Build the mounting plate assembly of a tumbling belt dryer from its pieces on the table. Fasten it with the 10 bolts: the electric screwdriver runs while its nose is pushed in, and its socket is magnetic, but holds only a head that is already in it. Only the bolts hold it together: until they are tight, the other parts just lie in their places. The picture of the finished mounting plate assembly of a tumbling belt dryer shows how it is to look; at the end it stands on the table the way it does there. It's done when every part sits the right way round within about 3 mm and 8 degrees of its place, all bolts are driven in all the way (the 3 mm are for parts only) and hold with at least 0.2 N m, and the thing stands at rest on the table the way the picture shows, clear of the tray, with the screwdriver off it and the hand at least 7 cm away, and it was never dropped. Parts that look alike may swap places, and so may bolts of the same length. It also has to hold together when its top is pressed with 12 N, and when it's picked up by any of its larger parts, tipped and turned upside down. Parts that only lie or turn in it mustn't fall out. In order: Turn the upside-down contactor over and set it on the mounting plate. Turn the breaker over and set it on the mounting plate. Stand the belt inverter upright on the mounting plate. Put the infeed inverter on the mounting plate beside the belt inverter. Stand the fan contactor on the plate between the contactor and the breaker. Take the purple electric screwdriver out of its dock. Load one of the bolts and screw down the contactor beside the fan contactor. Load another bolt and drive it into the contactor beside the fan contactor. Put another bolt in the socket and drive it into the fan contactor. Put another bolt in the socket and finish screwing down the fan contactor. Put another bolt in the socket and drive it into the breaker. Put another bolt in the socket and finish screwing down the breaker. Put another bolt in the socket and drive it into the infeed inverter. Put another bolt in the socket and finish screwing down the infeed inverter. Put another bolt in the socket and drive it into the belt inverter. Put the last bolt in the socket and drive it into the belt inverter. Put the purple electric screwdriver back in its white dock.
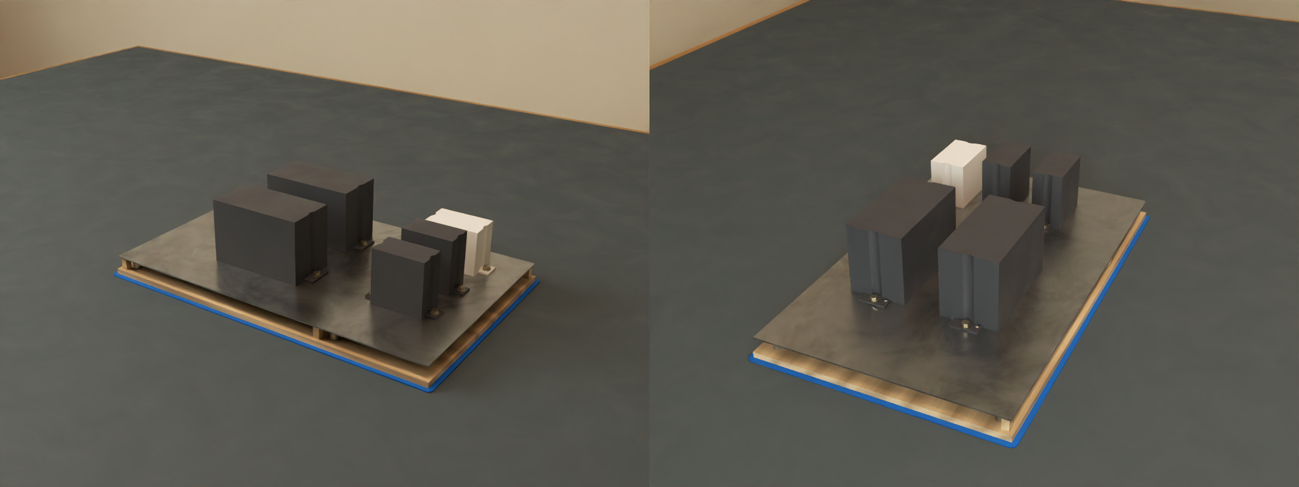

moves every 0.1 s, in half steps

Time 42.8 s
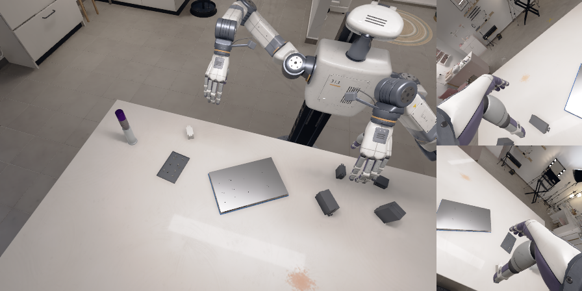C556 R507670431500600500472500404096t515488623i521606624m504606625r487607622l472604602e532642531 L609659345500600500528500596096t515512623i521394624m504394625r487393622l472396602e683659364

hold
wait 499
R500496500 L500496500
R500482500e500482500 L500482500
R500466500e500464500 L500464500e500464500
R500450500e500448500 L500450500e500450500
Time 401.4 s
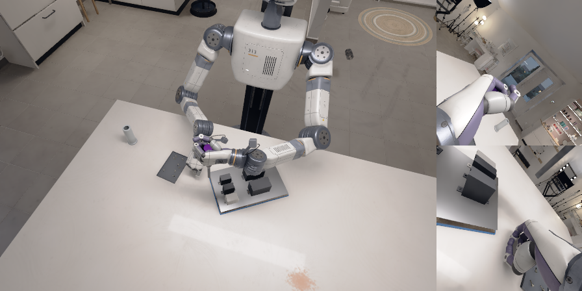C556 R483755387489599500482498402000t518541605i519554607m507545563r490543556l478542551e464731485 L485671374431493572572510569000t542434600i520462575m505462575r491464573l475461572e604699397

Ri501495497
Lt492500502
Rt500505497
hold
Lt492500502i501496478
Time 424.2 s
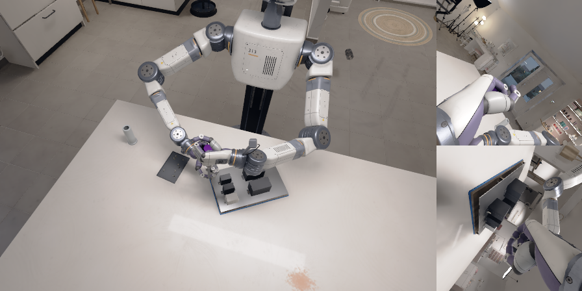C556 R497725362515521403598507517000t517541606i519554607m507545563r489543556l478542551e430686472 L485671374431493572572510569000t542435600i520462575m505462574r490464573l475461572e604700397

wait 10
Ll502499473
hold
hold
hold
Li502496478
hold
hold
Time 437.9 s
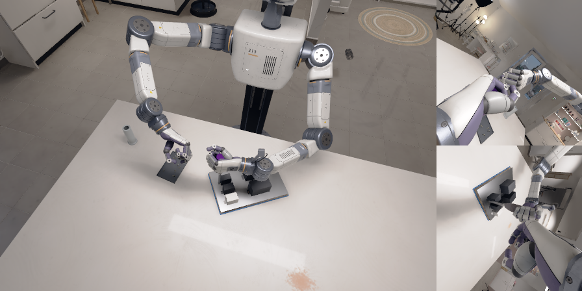C556 R469697362500560420596521515004t517533607i518561608m506543574r490540566l479539560e429634469 L496694379431494572572511569000t541435600i520462574m505462574r490464572l475462572e614713406

Lm501497477
Lm501497478l503498473
Lt494500502m501497477
Lm501497478
Lm501497477
Lm501497478
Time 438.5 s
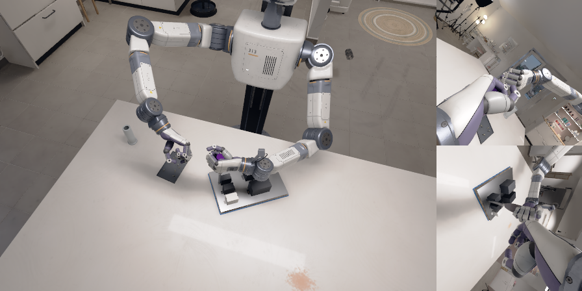C556 R469697362500560420596521515004t517533607i518561608m506543574r490540566l479539560e429634469 L496694379431494572572511569000t542435601i520462574m505462574r490464572l475461572e614713406

Lm501497477
Lt493499501
Lm501497478
hold
hold
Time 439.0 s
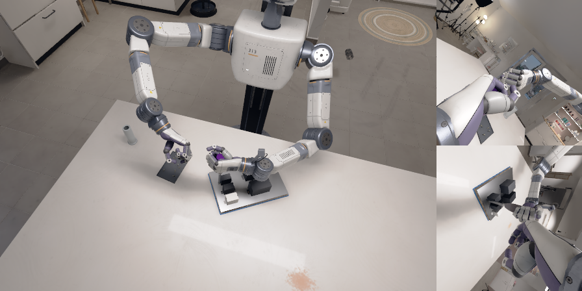C556 R469697362500560420596521515004t517533607i518561608m506543574r490540566l479539560e429634469 L496694379431494572572511569000t542435601i520462574m506462574r490464572l475461572e614713406

Lt492499500l502498473
Lm501497477
Lm500497478
hold
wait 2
Lt493500502m501497477
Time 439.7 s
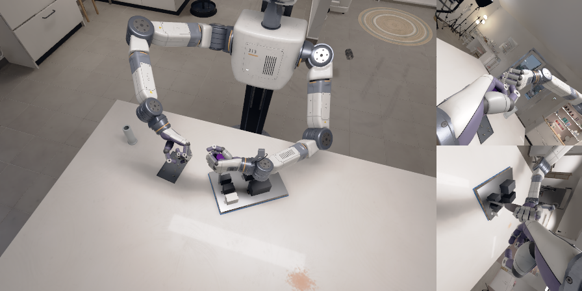C556 R469697362500560420596521515004t517533607i518561608m506543574r490540566l479539560e429634469 L496694379431494572572511569000t541434600i520462574m505462574r490464572l475462572e614713406

Lm501497478
L500500500
L502498500
hold
L500500500
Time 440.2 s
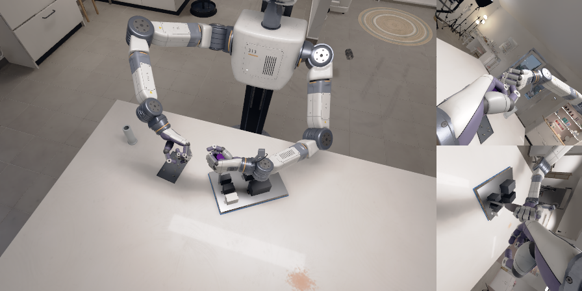C556 R469697361500560420596521515004t517533607i518561608m506543574r490540566l479539560e429634469 L496694379431494572572511569000t541435600i520462574m505462574r490464572l475462572e614713406

hold
L498500500
L498498500
hold
L500498500m501497477
Lm501497478
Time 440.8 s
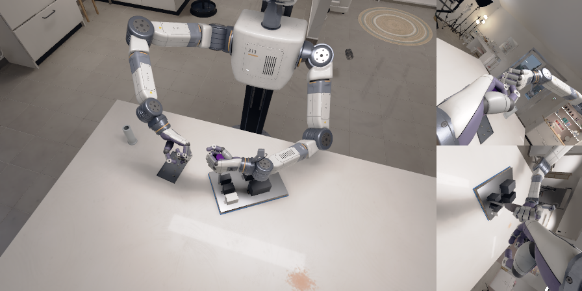C556 R469697361500560420596521515004t517533607i518561608m506543574r490540566l479539560e429634469 L496694379431494572572510569000t541435600i520462574m505462574r490464572l475462572e614713406

hold
hold
Lm501497477
Lm501497478l503498473
hold
Lt493500502
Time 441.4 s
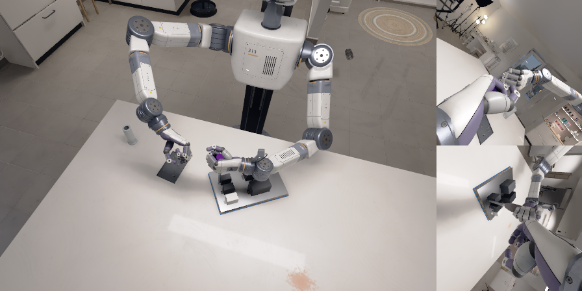C556 R469697361500560420596521515004t517533607i518561608m506543574r490540566l479539560e430634469 L496694379431493572572510569000t541435600i520462574m505462574r490464572l475462572e614713406

hold
Lr500494474
Lt493500501m501497477
Lm501497478
hold
hold
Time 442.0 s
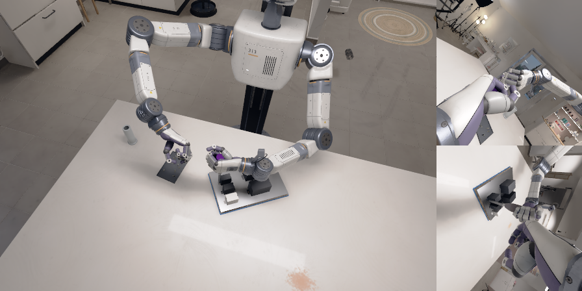C556 R469697361500560420596521515004t517533607i518561608m506543574r490540566l479539560e429634469 L496694379431493572572510569000t541435600i520462574m505462574r490464572l475462572e614713406

Lm501497477l502498473
Lm501497478
hold
hold
hold
hold
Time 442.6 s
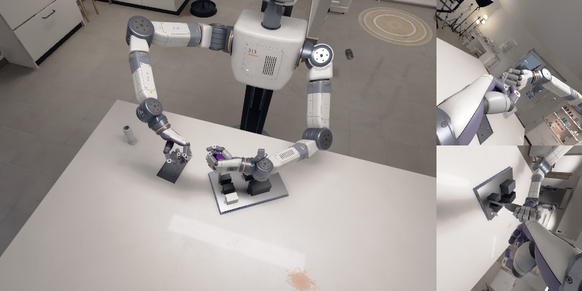C556 R469697361500560420596521515004t517533607i518561608m506543574r490540566l479539560e429634469 L496694379431493572572510569000t541435600i520462574m505462574r490464572l475462572e614713406

hold
hold
hold
hold
Lr501493474
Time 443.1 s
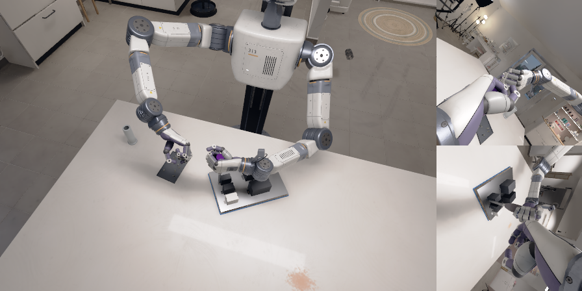C556 R469697361500560420596521515004t517533607i518561608m506543574r490540566l479539560e429634469 L496694379431493572572510569000t541435600i520462574m505462574r490464572l475462572e614713406

hold
Lm500497478
Ll503498473
hold
L500500502
hold
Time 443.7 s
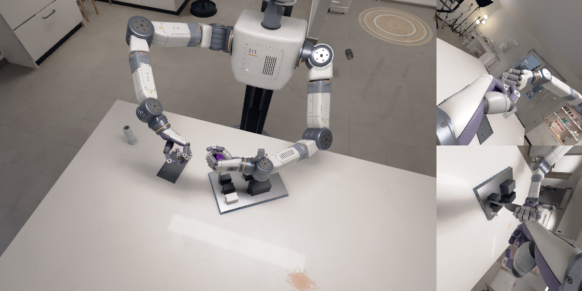C556 R469697361500560420596521515004t517533607i518561608m506543574r490540566l479539560e429634469 L496694379431493572572510569000t541435600i520462574m505462574r490464572l475462572e614713406

L500502502
L500504502m501497478
L500506502
Lt493499501
L500508500
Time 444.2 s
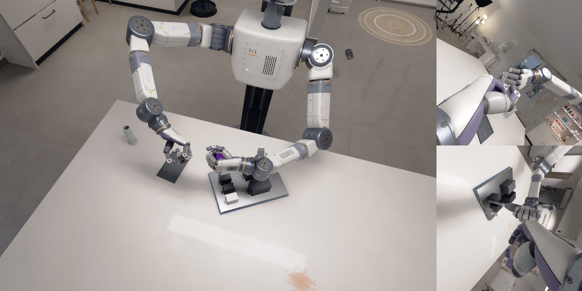C556 R469697362500560420596521515004t517533607i518561608m506543574r490540566l479539560e429634469 L496694380431494572572511569000t541435600i520462574m505462574r490464572l475461572e614713406

L500500500500500498500
L502500500l502498473
hold
hold
hold
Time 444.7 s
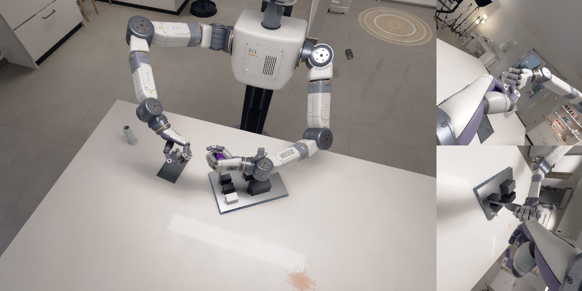C556 R469697362500560420596521515004t517533607i518561608m506543574r490540566l479539560e429634469 L496694380431495573572511569000t541435600i520462574m505462574r490464572l475462572e614713406

hold
hold
L500502498502500500500
L502502500
L502502500
hold
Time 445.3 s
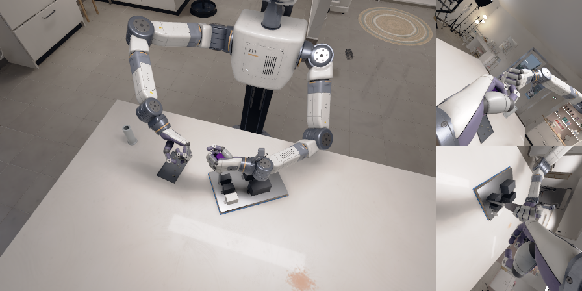C556 R469697362500560420596521515004t517533607i518561608m506543574r490540566l479539560e429634469 L496694380432494573572511569000t541435600i520462574m505462574r490464572l475462572e614713406

hold
Lt493500501r500494474
hold
hold
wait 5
Ll503498473
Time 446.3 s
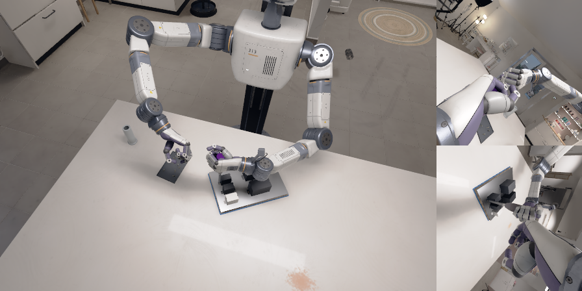C556 R469697362500560420596521515004t517533607i518561608m506543574r490540566l479539560e429634469 L496694380432494573572511569000t541435600i520462574m505462574r490464572l475462572e614713406

Lt493500502
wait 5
Lt493499501
hold
Ll502498473
hold
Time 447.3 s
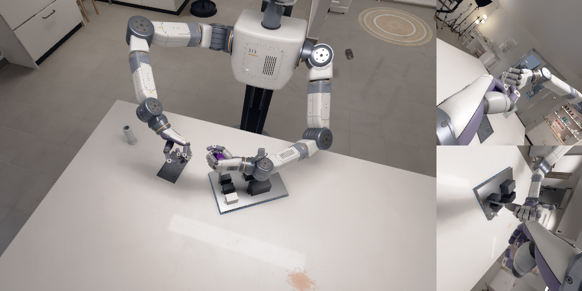C556 R469697362500560420596521515004t517533607i518561608m506543574r490540566l479539560e429634469 L496694380432494573572511569000t541435600i520462574m505462574r490464572l475462572e614713406

L500500500
hold
hold
L500502500
L500500498r501493474
L498500498
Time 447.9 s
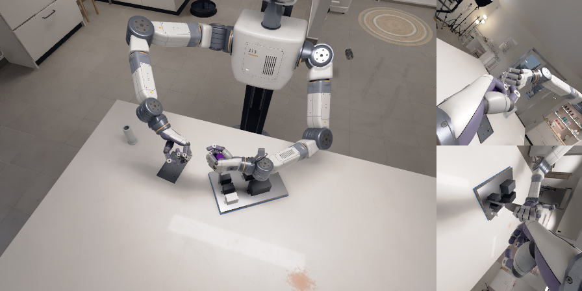C556 R469697362500560420596521515004t517533607i518561608m506543574r490540566l479539560e429634469 L496694380432494573572511569000t541435600i520462574m505462574r490464572l475462572e614713406

hold
hold
hold
hold
hold
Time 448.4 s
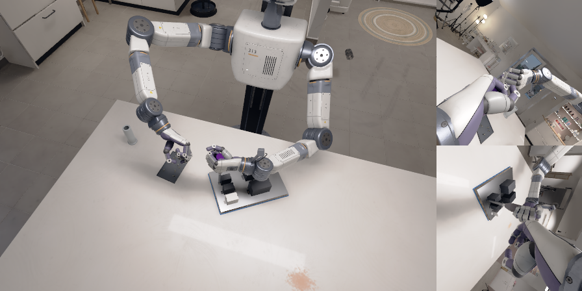C556 R469697362500560420596521515004t517533607i518561608m506543574r490540566l479539560e429634469 L496694380431494573572510569000t541435600i520462574m505462574r490464572l475462572e614713406

hold
hold
hold
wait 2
Ll503498473
hold
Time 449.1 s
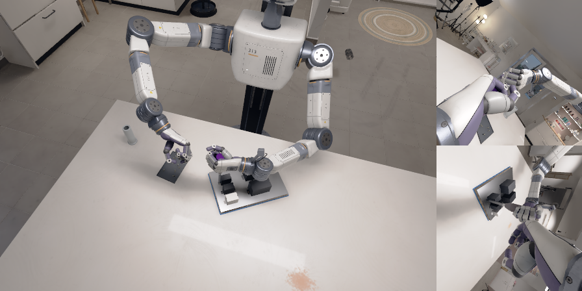C556 R469697361500560420596521515004t517533607i518561608m506543574r490540566l479539560e429634469 L496694380431494573572510569000t541435600i520462574m505462574r490464572l475462572e614713406

hold
hold
hold
hold
hold
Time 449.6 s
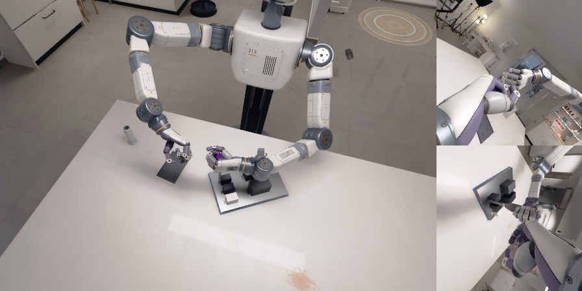C556 R469697361500560420596521515004t517533607i518561608m506543574r490540566l479539560e429634469 L496694380431494573572510569000t541435600i520462574m505462574r490464572l475462572e614713406

hold
hold
Lr500494474l502498473
hold
Li500495478
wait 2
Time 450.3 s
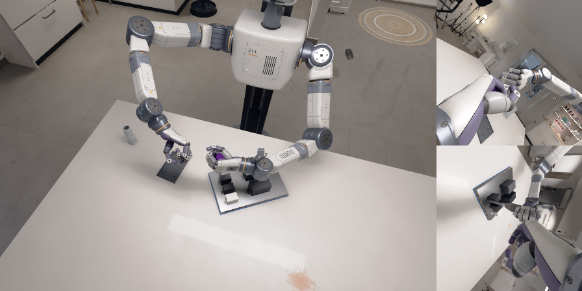C556 R469697362500560420596521515004t517533607i518561608m506543574r490540566l479539560e429634469 L496694380431494573572510569000t541435600i520462574m505462574r490465572l475462572e614713406

hold
hold
hold
Li501496478
hold
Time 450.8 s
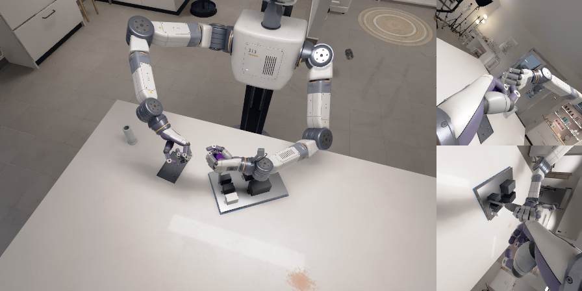C556 R469697362500560420596521515004t517533607i518561608m506543574r490540566l479539560e429634469 L496694380432494573572510569000t541435600i520462574m505462574r490465572l475462572e614713406

hold
hold
hold
hold
Ll503498473
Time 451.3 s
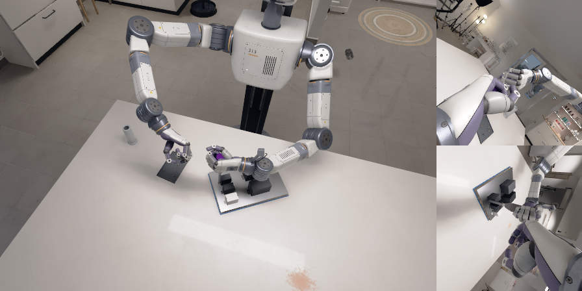C556 R469697362500560420596521515004t517533607i518561608m506543574r490540566l479539560e429634469 L496694380431494573572510569000t541435600i520462574m505462574r490465572l475462572e614713406

hold
hold
Li501496478
L496498502r501493474
L494500502
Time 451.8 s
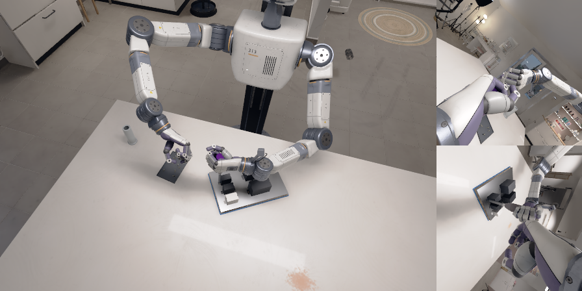C556 R469697361500560420596521515004t517533607i518561608m506543574r490540566l479539560e429634469 L496694380431494573572510569000t541435600i520462574m505462574r490465572l475462572e614713406

L494500502
L498502502
L500504502
L502504500l502498473
L502506498
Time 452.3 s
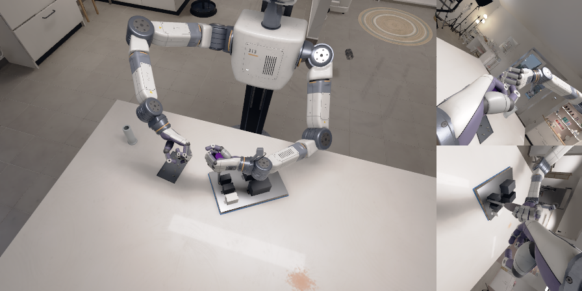C556 R469697362500560420596521515004t517533607i518561608m506543574r490540566l479539560e429634469 L495694380431494573572510569000t541435600i520462574m505462574r490464572l475462572e613713406

L500506498
L500508498
L498508498
L500500500500500498500t493500501
L502500500500500500500
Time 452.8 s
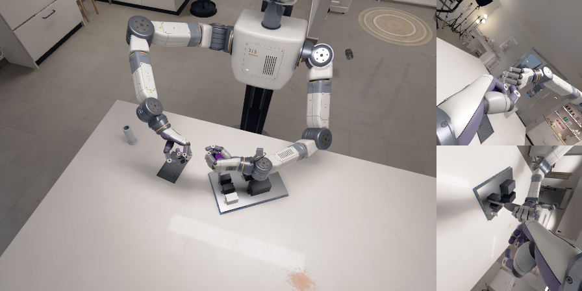C556 R469697362500560420596521515004t517533607i518561608m506543574r490540566l479539560e429634469 L495694380431495573572510569000t541435600i520462574m505462574r490465572l475462572e613713406

Lr500494474
hold
hold
Lt493500502
hold
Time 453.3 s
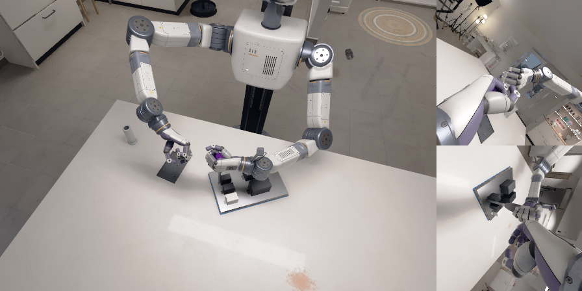C556 R469697362500560420596521515004t517533607i518561608m506543574r490540566l479539560e429634469 L495694380431495573572510569000t541435600i520462574m505462574r490465572l475462572e614713406

hold
L500504500502500502500l503498473
hold
hold
hold
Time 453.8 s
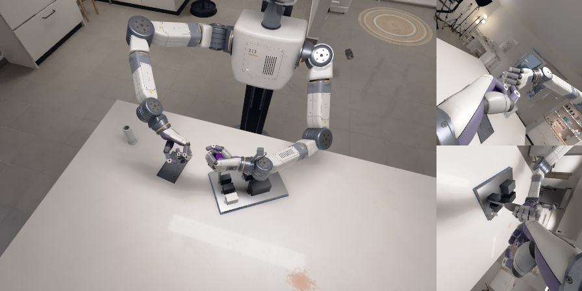C556 R469697362500560420596521515004t517533607i518561608m506543574r490540566l479539560e429634469 L495694380431495573572510569000t541435601i520462574m505462574r490465572l475462572e614713406

Lr501494474
hold
hold
hold
Ll502498473
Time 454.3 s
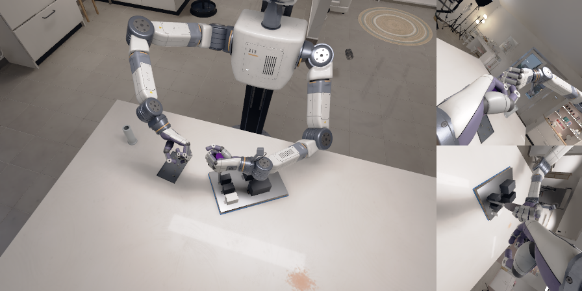C556 R469697362500560420596521515004t517533607i518561608m506543574r490540566l479539560e429634469 L495694380431495573572510569000t541435601i520462574m505462574r490465572l475462572e614713406

hold
Lt493499501
hold
hold
hold
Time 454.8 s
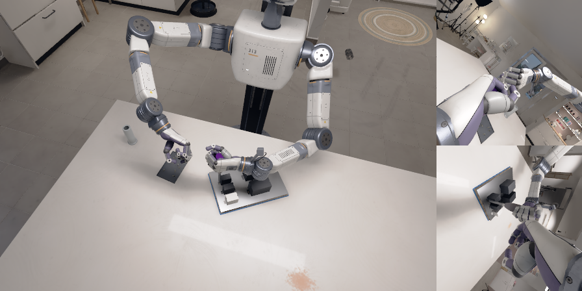C556 R469697362500560420596521515004t517533607i518561608m506543574r490540566l479539560e429634469 L495694380431495573572511569000t541435601i520462574m505462574r490465572l475462572e614713406

hold
hold
hold
hold
hold
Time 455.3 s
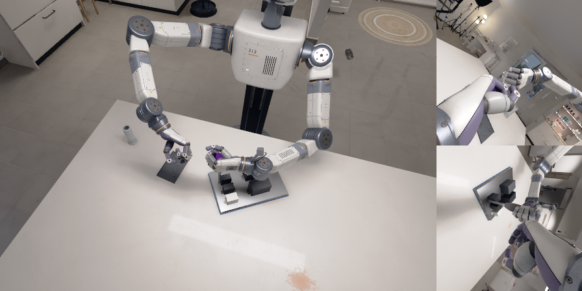C556 R469697362500560420596521515004t517533607i518561608m506543574r490540566l479539560e429634469 L495694380431495573572511569000t541435601i520462574m505462574r490465572l475462572e614713406

Ll503498473
hold
hold
hold
hold
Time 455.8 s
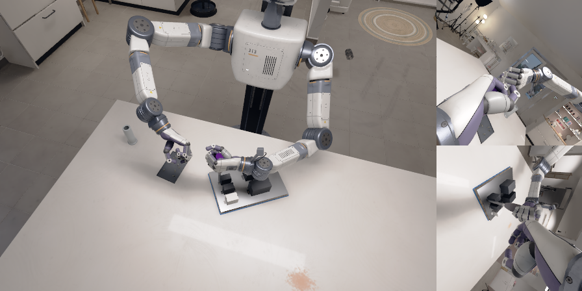C556 R469697362500560420596521515004t517533607i518561608m506543574r490540566l479539560e429634469 L495694380431495573572511569000t541435601i520462574m505462574r490465572l475462572e614713406

hold
hold
L500502500r500494474
L500500500l502498473
L500494500
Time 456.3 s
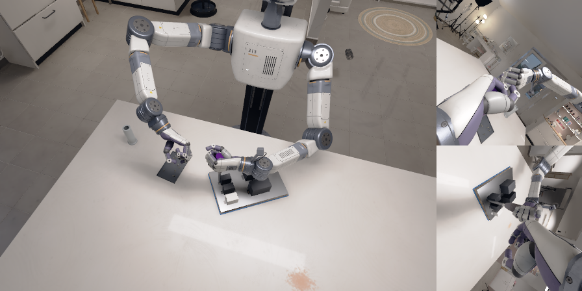C556 R469697362500560420596521515004t517533607i518561608m506543574r490540566l479539560e429634469 L495694380431495573572511569000t541435601i520462574m505462574r490465572l475462572e614713406

L500490500
L500476500
L498462500
L496446498
L492436498
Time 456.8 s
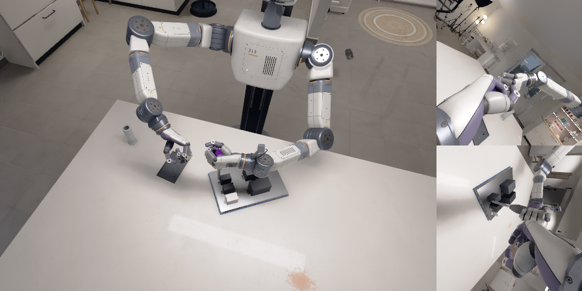C556 R469697361500560420596521515004t517533607i518561608m506543574r490540566l479539560e429634469 L495686380431493573572510569000t541434600i520462574m505462574r490465572l475462572e614711404

L492428498
L492432498e500460472
L494444498498500500500
L496464498t494500501
L498482498r501494474l503498473
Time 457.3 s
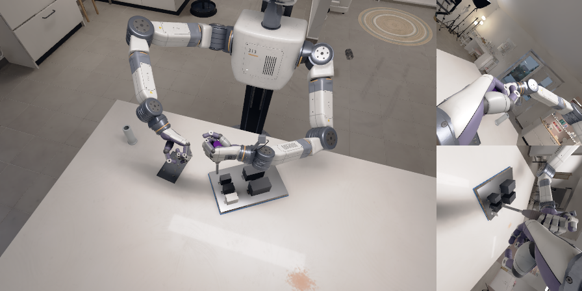C556 R469697361500560420596521515004t517533607i518561608m506543574r490540566l479539560e430634469 L493673379432493573572511569000t541435600i520463574m505462574r490465572l475462572e613703399

hold
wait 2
Lt493500501
L500498502498500498500
hold
hold
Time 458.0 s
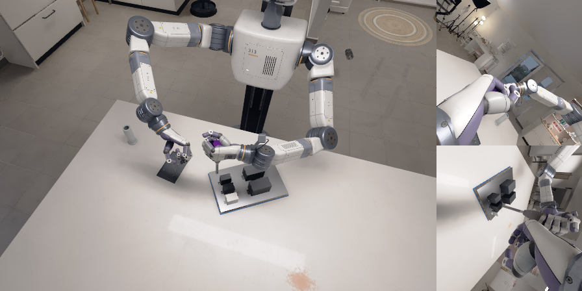C556 R469697361500560420596521515004t517533607i518561608m506543574r490540566l479539560e429634469 L493672379432494573572511569000t541435600i520463574m505462574r490465572l475462572e613703398

L502500500
hold
Ll502498473
hold
hold
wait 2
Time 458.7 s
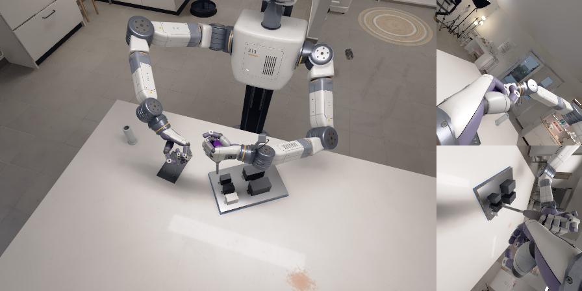C556 R469697361500560420596521515004t517533607i518561608m506543574r490540566l479539560e429634469 L493672379432494573572511569000t541435600i520463574m505462574r490465572l475462572e613703399

hold
Lt494500502
hold
hold
hold
Ll503498473
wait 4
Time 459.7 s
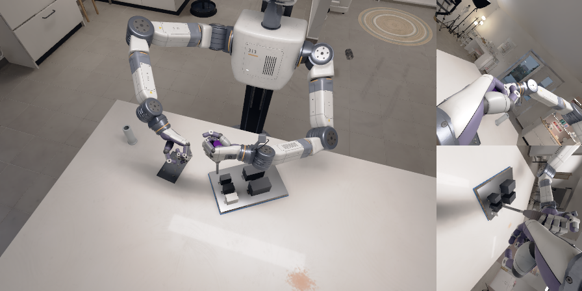C556 R469697361500560420596521515004t517533607i518561608m506543574r490540566l479539560e429634469 L493672379432494573572511569000t541435601i520463574m505462574r490465572l475462572e613703399

hold
hold
hold
hold
Lt493499501l502498473
hold
hold
hold
Lt493500500
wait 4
Lt494500502
Ll503498473
Lt494500503
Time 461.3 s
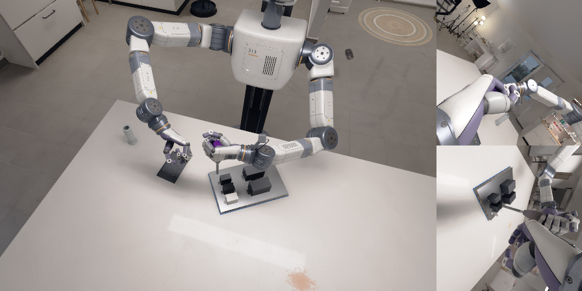C556 R469697361500560420596521515004t517533607i518561608m506543574r490540566l479539560e429634469 L493672379432494573572511569000t541434600i520463574m505462574r490465572l475462572e613703399

hold
hold
Lr500494474
hold
hold
Lt493499500
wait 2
R500498502498502500500 Ll502498473
R502496506496504496500
